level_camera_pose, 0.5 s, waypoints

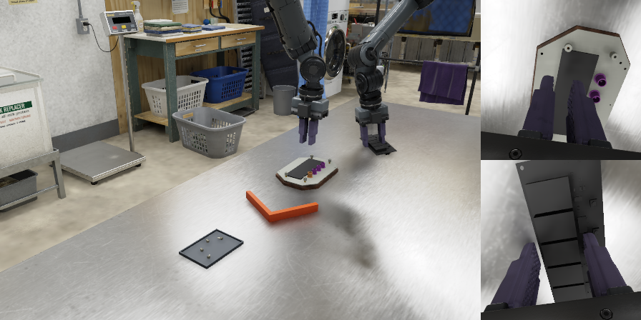R 449 494 1346, 20 98 1, 98 -20 8, 46. L 198 427 1175, 0 100 0, 82 0 -57, 17. Base. Camera 513, 0 39 92, 100 0 0
R612623586520598501598480508046 L550607544500600500582500443017 B500500500

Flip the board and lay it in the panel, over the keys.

R612623586519598501598480508000
